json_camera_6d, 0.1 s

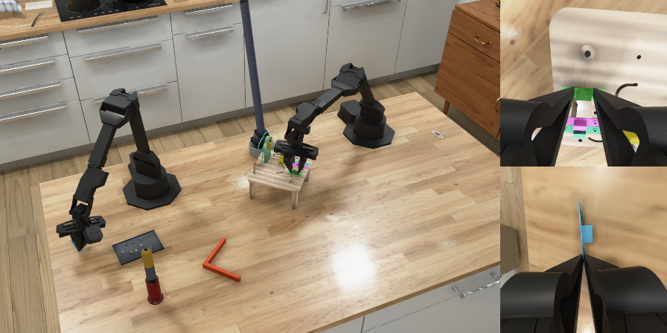R -561 269 1742, -21 86 47, 77 -15 62, 0. L 160 13 1887, 3 76 65, -94 -20 28, 23. Camera 1310, -1 -78 -63
{"right": {"position": [-0.561, 0.269, 1.742], "rotation": [-0.604, -0.495, 0.625, 0.768, -0.149, 0.623], "gripper": 0.000}, "left": {"position": [0.160, 0.013, 1.887], "rotation": [-0.341, 0.614, -0.712, -0.940, -0.201, 0.277], "gripper": 0.023}}

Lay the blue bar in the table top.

{"right": {"position": [-0.561, 0.269, 1.742], "rotation": [-0.604, -0.495, 0.625, 0.768, -0.149, 0.623], "gripper": 0.000}, "left": {"position": [0.160, 0.008, 1.882], "rotation": [-0.341, 0.614, -0.712, -0.940, -0.200, 0.277], "gripper": 0.023}}
